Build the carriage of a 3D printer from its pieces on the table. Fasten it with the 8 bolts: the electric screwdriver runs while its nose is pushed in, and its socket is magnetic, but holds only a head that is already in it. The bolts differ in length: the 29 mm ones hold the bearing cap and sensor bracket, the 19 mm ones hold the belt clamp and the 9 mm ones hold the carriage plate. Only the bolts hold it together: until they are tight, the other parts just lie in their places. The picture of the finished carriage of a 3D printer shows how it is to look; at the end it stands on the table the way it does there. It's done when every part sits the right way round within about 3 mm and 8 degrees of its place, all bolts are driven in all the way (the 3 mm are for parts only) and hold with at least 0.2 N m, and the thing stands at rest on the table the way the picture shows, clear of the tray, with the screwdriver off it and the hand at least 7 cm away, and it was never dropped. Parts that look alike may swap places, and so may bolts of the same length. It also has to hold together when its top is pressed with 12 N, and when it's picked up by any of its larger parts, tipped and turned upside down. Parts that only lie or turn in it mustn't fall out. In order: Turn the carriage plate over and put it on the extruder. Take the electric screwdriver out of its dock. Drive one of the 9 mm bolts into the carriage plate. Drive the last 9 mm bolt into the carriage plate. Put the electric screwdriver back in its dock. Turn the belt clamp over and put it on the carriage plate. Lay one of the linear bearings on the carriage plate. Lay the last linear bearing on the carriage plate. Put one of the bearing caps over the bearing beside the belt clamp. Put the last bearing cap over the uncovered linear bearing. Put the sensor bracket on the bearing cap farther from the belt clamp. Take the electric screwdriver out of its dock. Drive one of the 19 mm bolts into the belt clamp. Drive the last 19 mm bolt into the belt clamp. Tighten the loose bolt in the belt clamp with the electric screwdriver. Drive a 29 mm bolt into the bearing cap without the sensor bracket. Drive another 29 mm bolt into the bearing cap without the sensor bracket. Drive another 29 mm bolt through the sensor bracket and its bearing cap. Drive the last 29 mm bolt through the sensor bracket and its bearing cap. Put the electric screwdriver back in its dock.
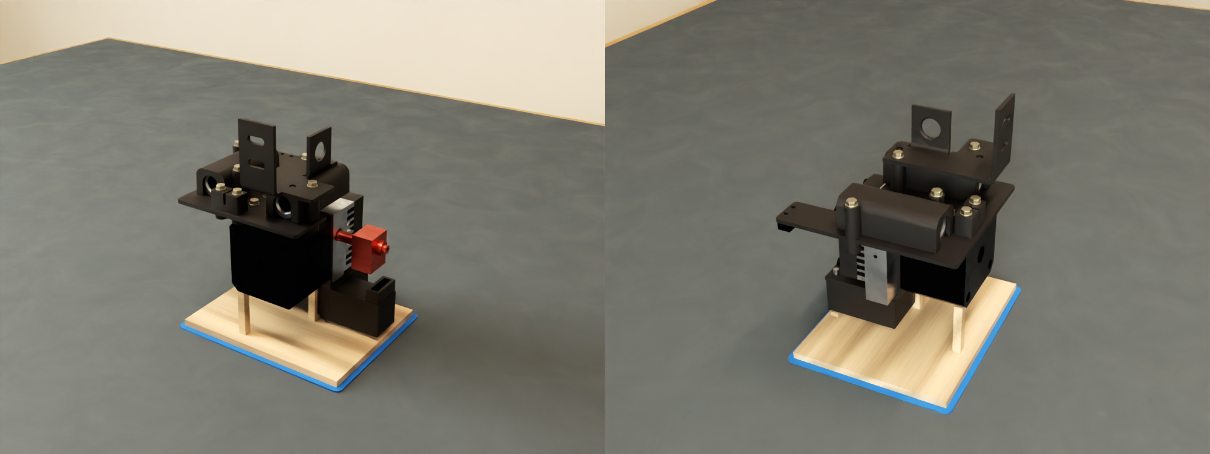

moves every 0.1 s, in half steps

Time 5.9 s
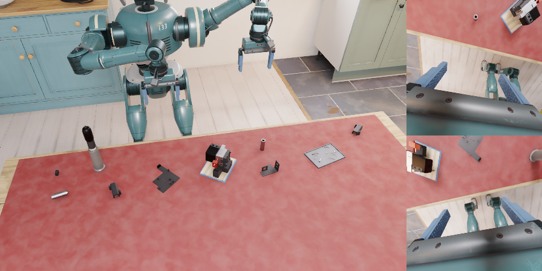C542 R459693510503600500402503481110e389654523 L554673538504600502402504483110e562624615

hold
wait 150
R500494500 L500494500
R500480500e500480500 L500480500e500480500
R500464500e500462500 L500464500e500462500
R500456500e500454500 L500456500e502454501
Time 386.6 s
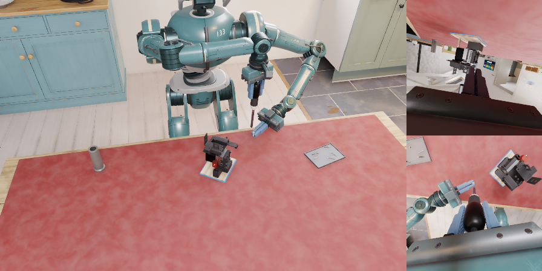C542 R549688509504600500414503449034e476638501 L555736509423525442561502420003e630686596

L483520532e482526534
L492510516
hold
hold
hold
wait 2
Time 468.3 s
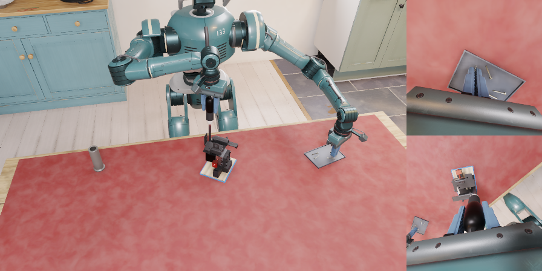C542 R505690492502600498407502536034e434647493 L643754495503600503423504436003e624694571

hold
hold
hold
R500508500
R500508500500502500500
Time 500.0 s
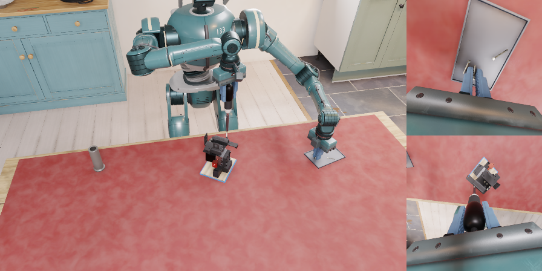C542 R522680494503600500414503449034e450638494 L624754494497600503551504414007e618702568

hold
L500500500500500500504
hold
L500500500500500500497
hold
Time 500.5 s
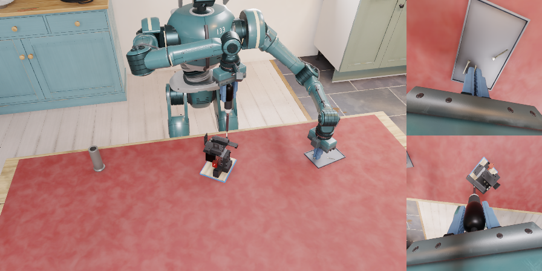C542 R522680494503600500414503449034e450638494 L624754494497600503551504414002e618702568

hold
hold
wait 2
L500500500500500500509
hold
hold
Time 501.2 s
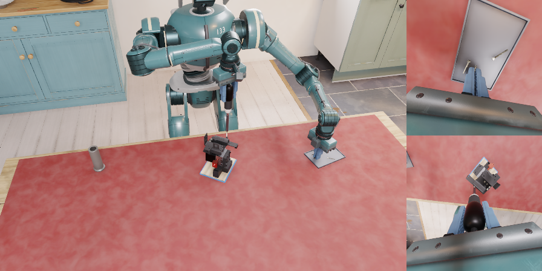C542 R522680494503600500414503449034e450638494 L624754494497600503551504414003e618702568

hold
hold
hold
hold
hold
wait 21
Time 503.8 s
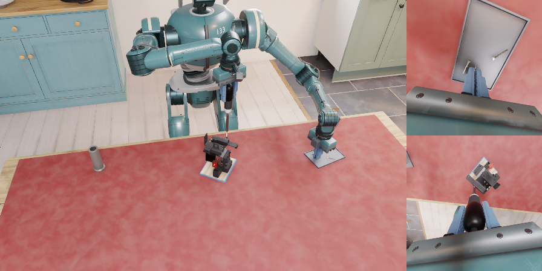C542 R522680494503600500414503449034e450638494 L624754494497600503551504414003e618702568

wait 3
R500500500
R500504500
R500506500
hold
R500502500
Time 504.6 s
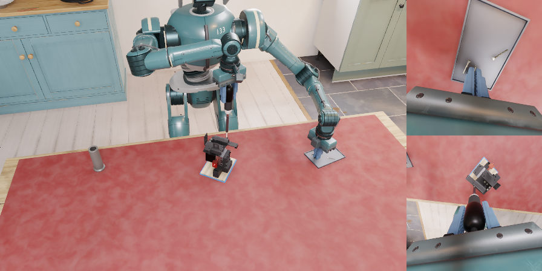C542 R522681494503600500414503449034e450639494 L624754494497600503551504414003e618702568

R500502500
R500504500
hold
R499504502
R499506502
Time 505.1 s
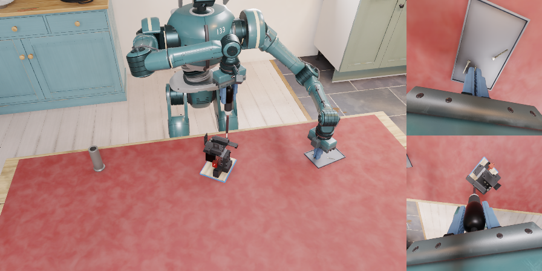C542 R522682494503600500414503449034e450639494 L624754494497600503551504414003e618702568

R498508499
R498506499
R500506500
R500508500
R500508500
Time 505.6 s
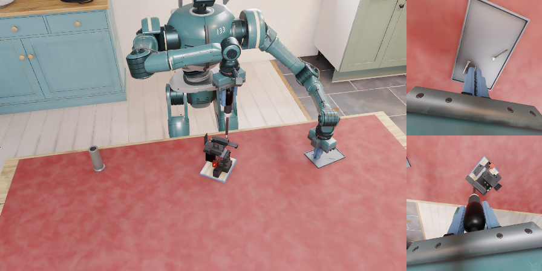C542 R522685494503600500414503449034e450641493 L624754494497600503551504414003e618702568

R500508500
R501506503
R501504503
R500504500
R500504500
R500498500
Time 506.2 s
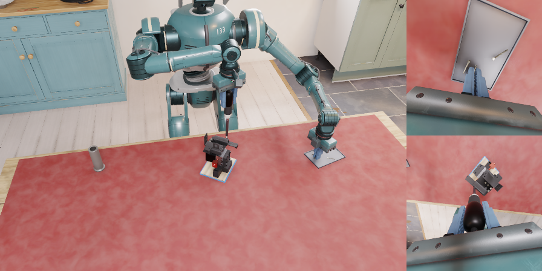C542 R522686494503600500414503449034e450642493 L624754494497600503551504414003e618702568

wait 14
R500500500
hold
hold
R499500497
hold
R501500498
hold
hold
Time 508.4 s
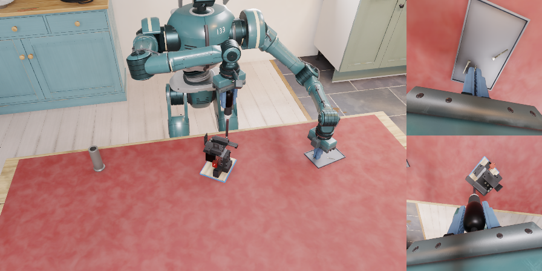C542 R522687494503600501414503449034e450642493 L624754494497600503551504414003e618702568

R499498502
hold
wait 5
R500500500
R500506500
R500510500
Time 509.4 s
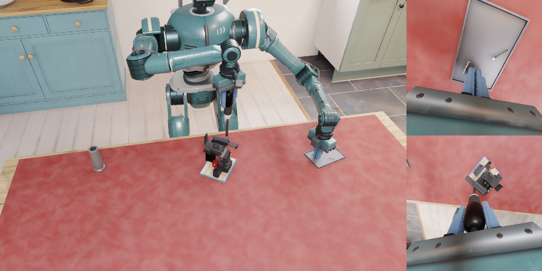C542 R522687494503600500414503449034e450642493 L624754494497600503551504414003e618702568

R500512500
hold
hold
R500508500
hold
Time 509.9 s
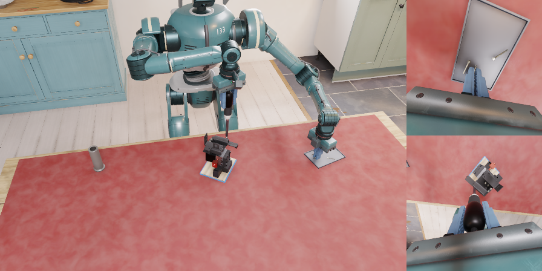C542 R522687494503600500414503449034e450642493 L624754495497600503551504414003e618702568

hold
R500510500
hold
R500508500
R500508500500502500500
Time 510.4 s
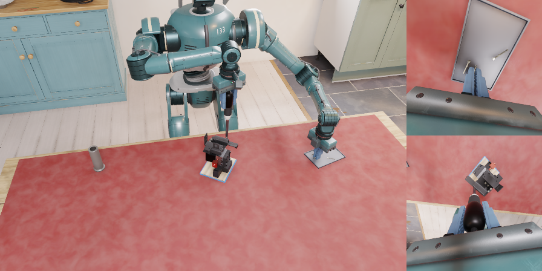C542 R522688494503600500414503449034e450642493 L624754494497600503551504414003e618702568

hold
hold
hold
R500510500
hold
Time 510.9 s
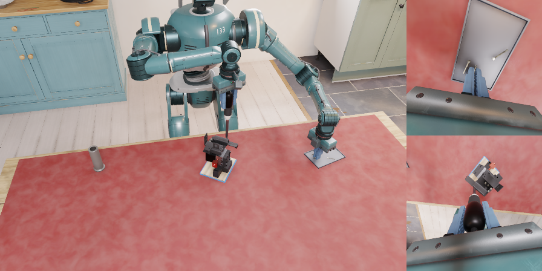C542 R522688494503600500414503449034e450642493 L624754494497600503551504414003e618702568

R500508500500502500500
hold
R500508500
hold
R500510500
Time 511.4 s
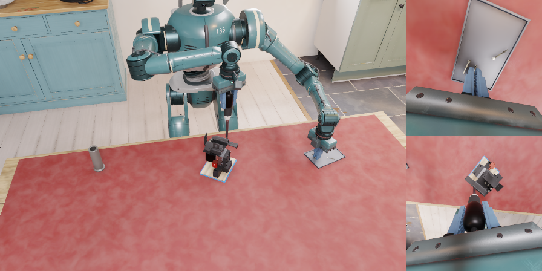C542 R522688494503600500413503450034e450643493 L624754494497600503551504414003e618702568

hold
hold
R500508500502502501500
hold
hold
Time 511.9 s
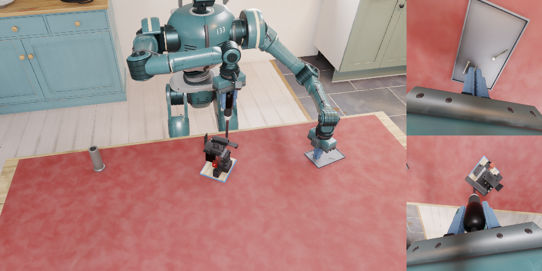C542 R522688494503600500413503451034e450643493 L624754494497600503551504414003e618702568

R500510500
hold
hold
R500508500500502500500
hold
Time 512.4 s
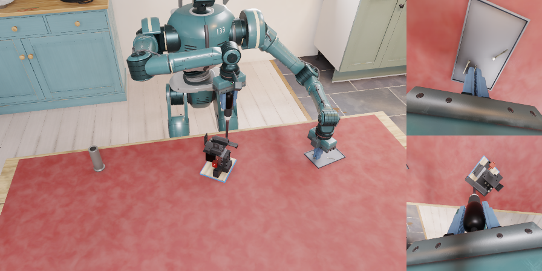C542 R522688494503600500413503451034e450643493 L624754494497600503551504414003e618702568

hold
R500510500
hold
R500508500
hold
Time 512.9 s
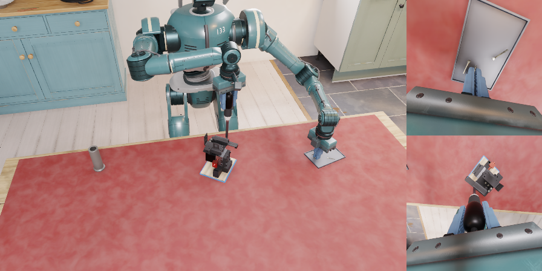C542 R522689494503600500412503452034e450643493 L624754494497600503551504414003e618702568

R500508500500502500500
hold
hold
R498510499
hold
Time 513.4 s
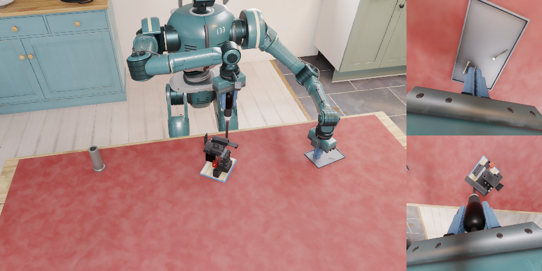C542 R522689494503600500412503452034e450643493 L624754494497600503551504414003e618702568

R500508500
R501508498502502501500
hold
hold
R500498500500500500500
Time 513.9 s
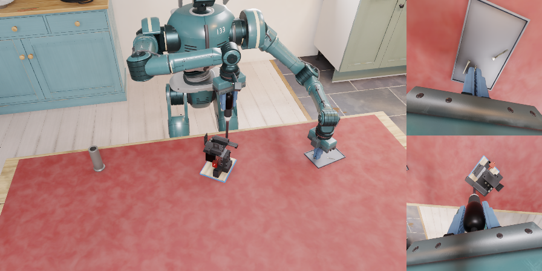C542 R522689494503600500412503452034e450643493 L624754494497600503551504414003e618702568

hold
hold
hold
hold
hold
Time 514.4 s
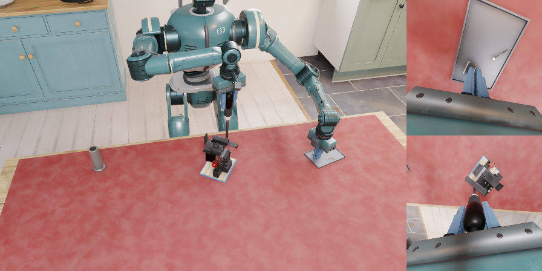C542 R522688494503600500412503453034e450643493 L624754494497600503551504414003e618702568

hold
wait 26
R500500500 L500492500
R500490500 L501474498
R502478501 L499454489499500502500
R507462504 L496442467496500505500
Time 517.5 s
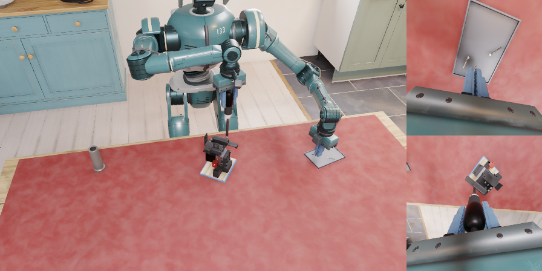C542 R523685494503600500412503453034e450642493 L624747493496600503551504414003e619700567

R518460510 L486434449492498512500
R535466516 L463428441483496526500
R549474525500498500500 L438426445471496541500
R559484533500496500500 L412432459462494555500
R560492533 L395446479458494562500
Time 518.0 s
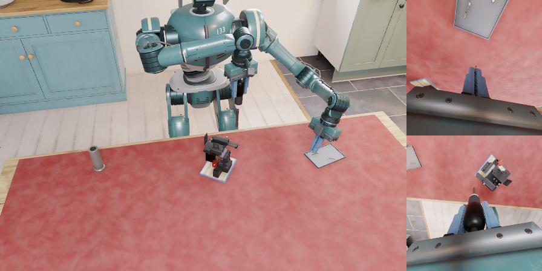C542 R534679500503600501413503451034e461637496 L609730480464591479553502415003e616701562

R559500533498498499500 L387460497455494565500
R557506532 L385472514455494565500
R553514531501496498500 L387484529458494562500
R546524526 L392494539461494559500
R530532517500498500500 L399502548465494553500
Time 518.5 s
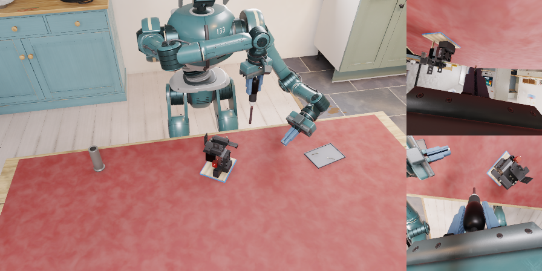C542 R548683508503600501414503449034e475638500 L580727487427544448558500418003e604720583

R516532510 L407510557467496548500
R505526504 L413518563471496541500
R500518500 L420524566478496533500
R498508499 L427532570483498526500
L438536570488500517500
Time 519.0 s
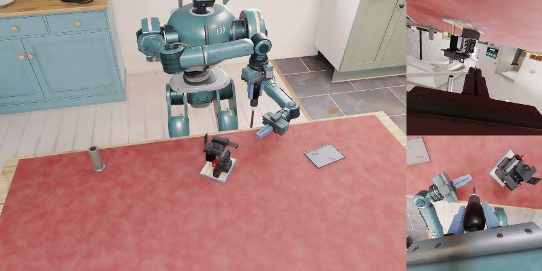C542 R549688509503600500414503449034e477641500 L558735504421507440561501420003e577730607

L457534557495500509500
L474526540499500504500
L489514520
hold
L500500500500502500500
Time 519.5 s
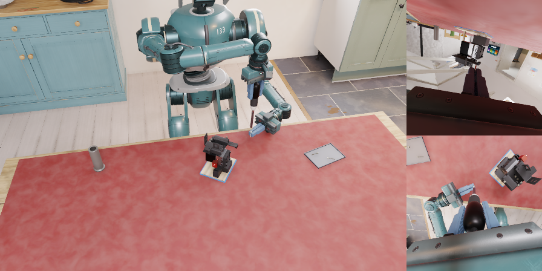C542 R549688509503600500414503449034e477641500 L553739511421504439561501420003e569729615

hold
hold
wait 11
R500502500
R500512500
R500522500
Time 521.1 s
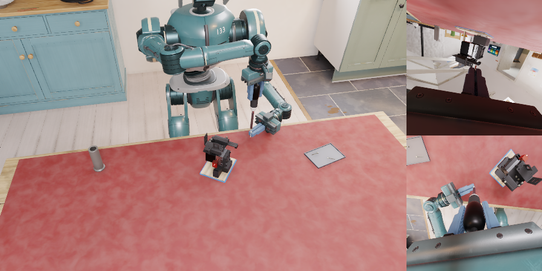C542 R549690509503600500414503449034e477641500 L553739511420504440560501420003e570729615

R500522500
R500518500
R502512501
R502508501
R500506500
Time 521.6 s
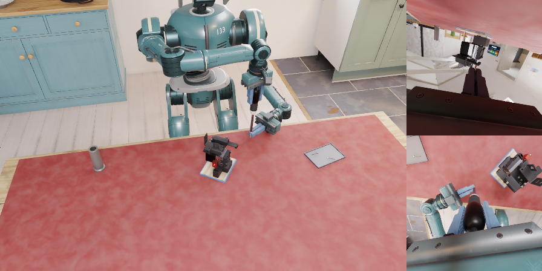C542 R549694509503600500414503449034e477644500 L553739511420504440560501420003e570729615

R498508499 L500498500499500502509
R498510499
L500498500497500501500
R499504502 L498496499494500506500
L498496499492498510500
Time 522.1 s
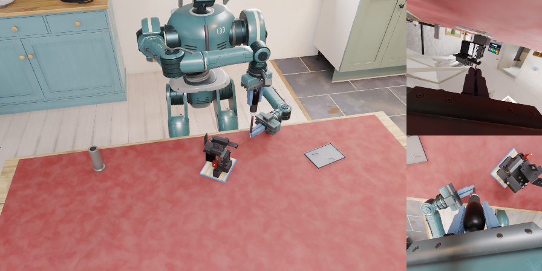C542 R549695509503600500414503449034e476644499 L553739511420501440560501420003e569729615

R500504500 L501496498494498506500
R500506500 L500496500497500503500
R500508500
R500508500
L500496500
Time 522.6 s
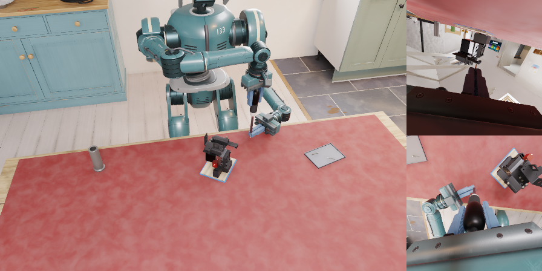C542 R549696509503600500414503449034e477645499 L553739511420498440560501420003e568729615

hold
hold
R499504502
R500498500 L500500500500500500500
L500500500500500500500
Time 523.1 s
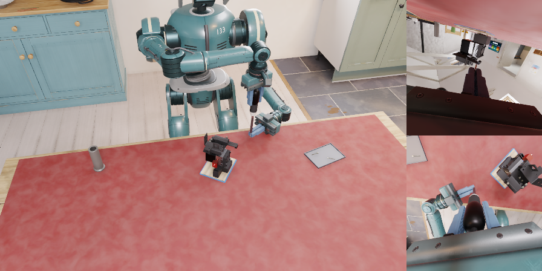C542 R549695509503600500414503449034e477644500 L553739511420499440560501420003e568729614

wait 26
R500500500
R500498500
R500496500 L500498500500500500514
R500496500 L500500500500500500508
R500496500 L500500500
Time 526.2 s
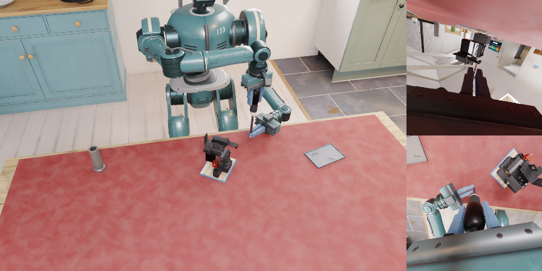C542 R549695509503600500414503449034e477644500 L553739511420499440560501420011e568729614

hold
hold
hold
L503500503
R500492500 L516500514
R498482499 L533500526499500497500
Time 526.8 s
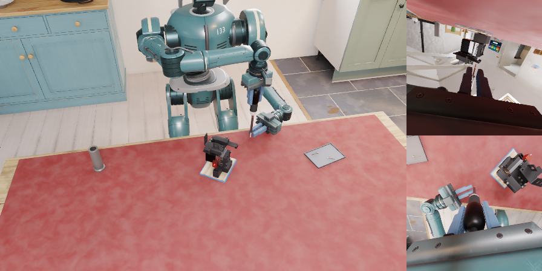C542 R549694508503600500414503449034e477644500 L555739513420499440560501420011e568729615

R494468498 L550498532490504486500
R487458494 L558498528478512471500
R477452488 L560498516467518455500
R465452484 L558498503460522444500
R460454482 L554496497457526441500
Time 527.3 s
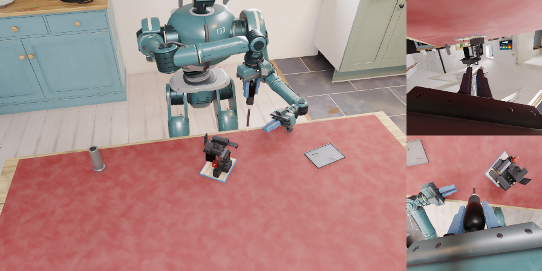C542 R543683506503600500414503449034e472639499 L572738516415515450541460418011e581726615

R456460481 L549496493456528443500
R452464479 L546498490454530442500
R446468477 L546500488454532442500
R446472477e448472497 L544500490457534445500
R446474477e445468500 L544500488457538445503
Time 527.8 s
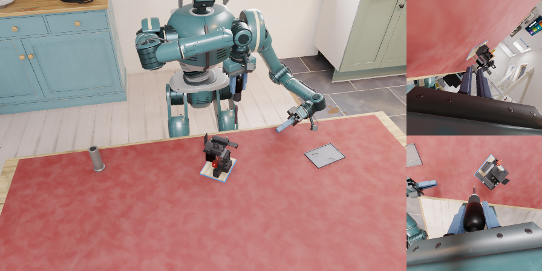C542 R530675500503600500414503449034e459634496 L585736512417542464486421440011e596723605

R447476476502500501500 L544502488459540446500
R443482474 L547502486459542446497
R441490474 L545502486461544447500
R443496474 L544502483462546449500
R452506479 L544502483464550450500
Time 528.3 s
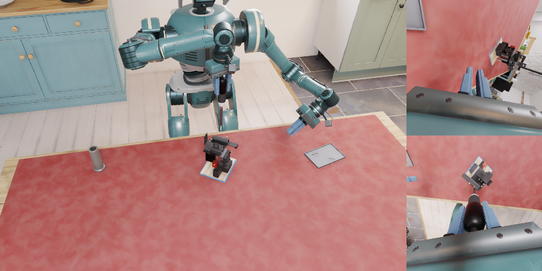C542 R515672493503600501414503449034e445633495 L596734507432569475432428488010e609716596

R461518485 L544504483468552451500
R478526490 L543504485473554450500
R491530495 L544504483473556450500
R498528499499500502500 L546504482474558451500
R499518502e498502499 L546506484480558453500
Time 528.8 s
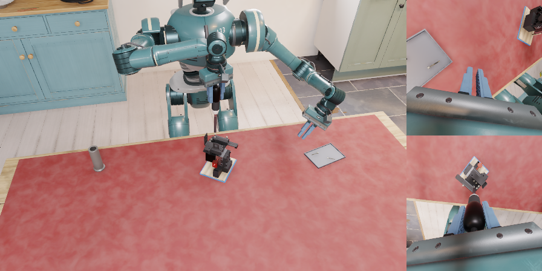C542 R510679491502600501414503449034e439637494 L606734502458589484416468543010e618706587

R501510503 L548508485486562455500
L546512484490564454500
L546514482494566456500
L546518482498566457500
L542530483502558463500
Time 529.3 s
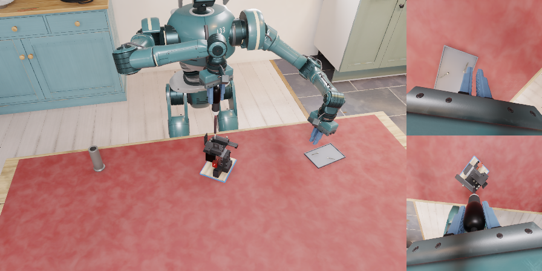C542 R511680491502600501414503449034e439637494 L616739498491599494451501587010e623698577

L532540486505548468500
L518544491502530482500
L505540498
L499526502501502498500
hold
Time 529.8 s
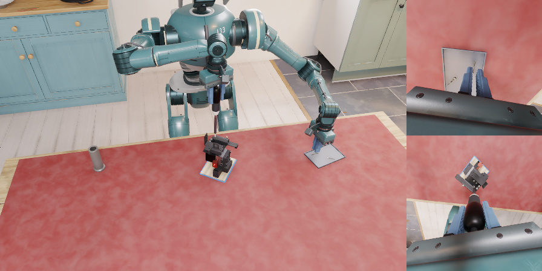C542 R511680491502600501414503449034e439637494 L618748497502600497468504595010e621699573

L500500500
hold
hold
hold
hold
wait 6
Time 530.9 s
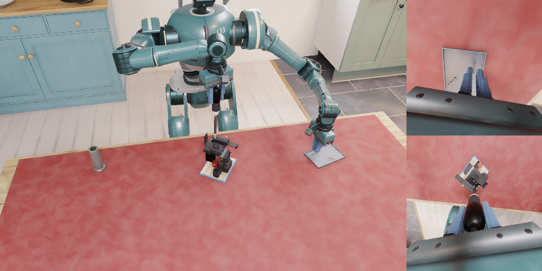C542 R511680491502600501414503449034e439637494 L619748497502600497468504595010e621699573

hold
L500504500500498500500
L501510498
L501512498
L501510498497498501500
L500510500
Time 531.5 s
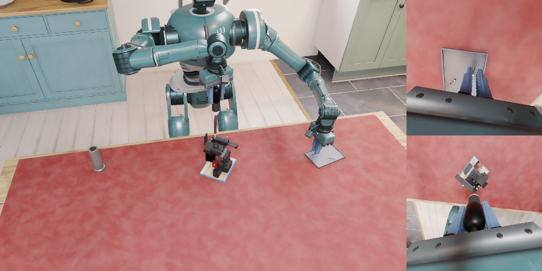C542 R511680491503600501414503449034e439637494 L619750497502600496467504594010e621700573

L500512500500500500500
L500512500
L500510500
L500506500
L500504500
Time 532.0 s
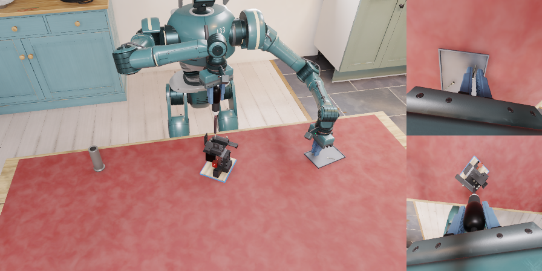C542 R511680491502600501414503449034e439637494 L619753497502600496467504594010e620701573

L500504500
L500504500
L500504500
L500504500
L500506500
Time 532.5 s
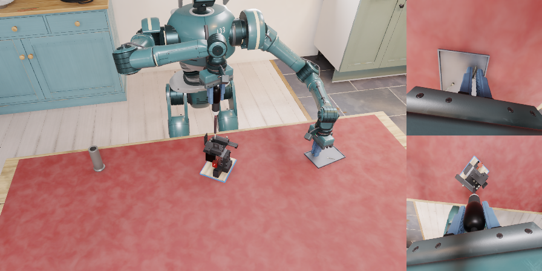C542 R511680491502600501414503449034e439637494 L619754497502600496467504594010e620701573

hold
L500500500
hold
hold
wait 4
L500500500500500500497
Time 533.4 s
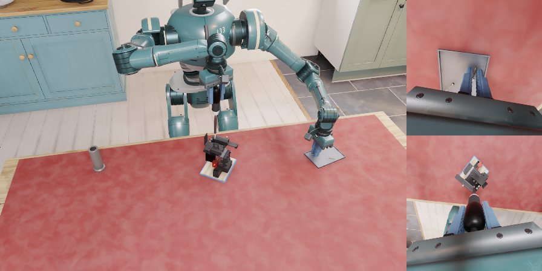C542 R511680491502600501414503449034e439637494 L619754497502600496467504594010e620701573

hold
hold
hold
hold
hold
L500500500500500500497
